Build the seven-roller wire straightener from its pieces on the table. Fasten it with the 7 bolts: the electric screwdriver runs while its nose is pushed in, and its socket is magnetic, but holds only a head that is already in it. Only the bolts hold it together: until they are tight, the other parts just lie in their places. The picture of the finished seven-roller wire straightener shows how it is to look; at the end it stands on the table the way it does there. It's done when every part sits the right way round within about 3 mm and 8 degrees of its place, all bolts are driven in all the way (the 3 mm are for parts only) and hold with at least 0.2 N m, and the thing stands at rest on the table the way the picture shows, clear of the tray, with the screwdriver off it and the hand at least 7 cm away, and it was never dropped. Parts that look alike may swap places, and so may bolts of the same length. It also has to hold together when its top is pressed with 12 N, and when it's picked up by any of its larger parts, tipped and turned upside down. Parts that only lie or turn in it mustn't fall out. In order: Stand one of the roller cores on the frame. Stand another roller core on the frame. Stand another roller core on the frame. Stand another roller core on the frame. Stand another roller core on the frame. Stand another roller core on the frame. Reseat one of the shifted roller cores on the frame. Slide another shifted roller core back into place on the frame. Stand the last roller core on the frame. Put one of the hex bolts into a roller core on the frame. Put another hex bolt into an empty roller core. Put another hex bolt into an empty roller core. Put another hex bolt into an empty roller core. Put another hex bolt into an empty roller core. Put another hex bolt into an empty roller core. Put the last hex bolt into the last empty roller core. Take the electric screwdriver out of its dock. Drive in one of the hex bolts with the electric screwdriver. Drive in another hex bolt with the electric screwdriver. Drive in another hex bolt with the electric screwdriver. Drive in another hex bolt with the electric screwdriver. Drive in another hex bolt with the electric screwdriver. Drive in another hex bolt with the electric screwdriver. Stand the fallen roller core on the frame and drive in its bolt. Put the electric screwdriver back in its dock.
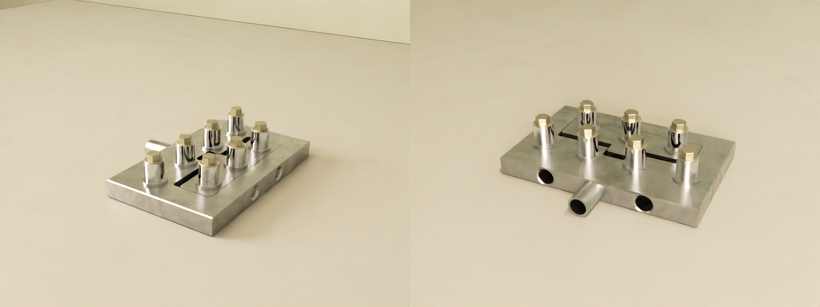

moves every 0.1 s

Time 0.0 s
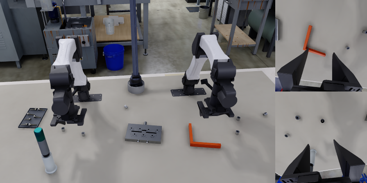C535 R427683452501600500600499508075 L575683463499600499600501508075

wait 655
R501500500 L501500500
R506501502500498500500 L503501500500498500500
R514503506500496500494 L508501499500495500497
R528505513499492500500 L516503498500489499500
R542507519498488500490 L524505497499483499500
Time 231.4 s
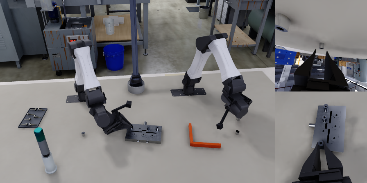C535 R488705470560579515523501403015 L622705486567564538449503586031

hold
hold
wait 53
R499504499500501502514
R499504499500501502510 L503502499
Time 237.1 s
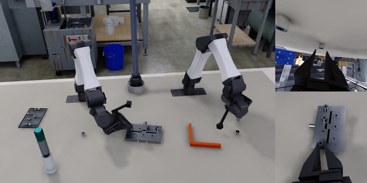C535 R488705470560579515523501403015 L622705486567564538449503586031

R499503499 L504505500
R499501499 L504509500
R499498499 L504513500
R499492499 L503513499
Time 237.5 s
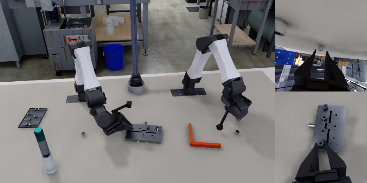C535 R488705470560579514522501403025 L623707487567564538449502586031

R499486499 L503511499
R495483497500502503500
R489484493500503506500 L503503498
R478489486500505512500
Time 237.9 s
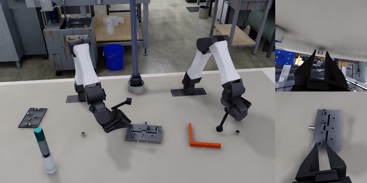C535 R488700468559580512521499402025 L623709487567564538449503586031

R466494479500507517500
R454499474499508523500
R445503474499508527500
R439506476500508529500
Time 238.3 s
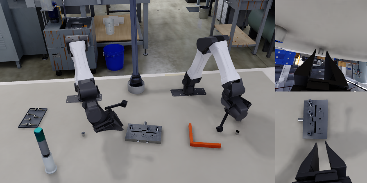C535 R477697458546589504512499401025 L623709487567564538449504586031

R435508479501508531500
R433509482502508532500
R431508484502508532500
R429508486502507532500
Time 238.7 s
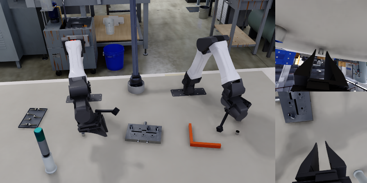C535 R460698450522598500502500400025 L623709487567564538449504586031

R428507489503507532500
R427506492504506532500
R426505494504506532506
R426503498505505532500
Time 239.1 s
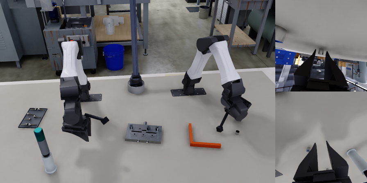C535 R440699446495600501493501400031 L623709487567564538449504586031

R425502501506505532500
R425501503506504532500
R425500506507504532500
R425499509507503532500
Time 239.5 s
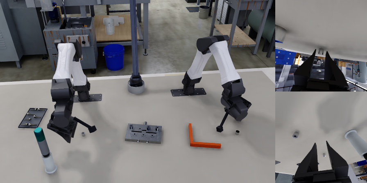C535 R421700445469595507486503401031 L623709487567564538449504586031

R425498512508503531500
R426496514508502531500
R427496516509502531500
R430497518509501530500
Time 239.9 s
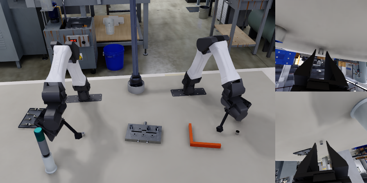C535 R401700449446582516481506402031 L623709487567564538449504586031

R435500518509501528500
R446504516508500524500
R459508510506499519500
R473510505
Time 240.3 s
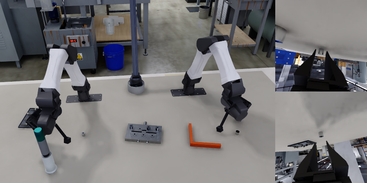C535 R387702455431568524477511403031 L623709487567564538449504586031

R484510500
R491507497
R495505496
hold
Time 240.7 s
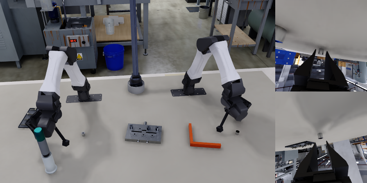C535 R384704455428565523477510403031 L623709487567564538449504586031

hold
hold
hold
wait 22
L502500500501500499495
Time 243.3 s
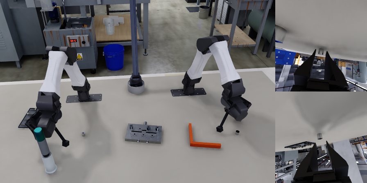C535 R384704455428565523477509403031 L623709487567564538449504586031

hold
L502500500501500499495
hold
L501499500500500499495
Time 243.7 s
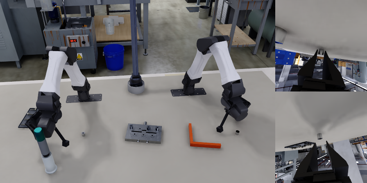C535 R384704455428565523477509403031 L623709487567564538449503586021

hold
L502499500500500499495
hold
hold
hold
L501499500
hold
L501499500500500499505
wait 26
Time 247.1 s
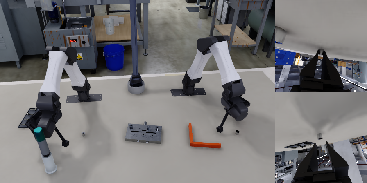C535 R384704455428565523477509403031 L623709487567564538449503586015

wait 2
L501498500
L501496500
L501490500
L501485500
L500480500501501500500
L498478501502501502500
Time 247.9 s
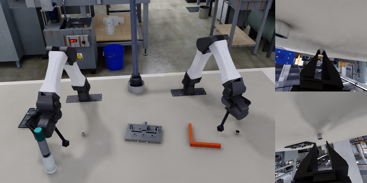C535 R384704455428565523477509403031 L623707486567564537449504586015

L494481501503502507500
L488487499505503513500
L481494498506504520500
L475499497507506526500
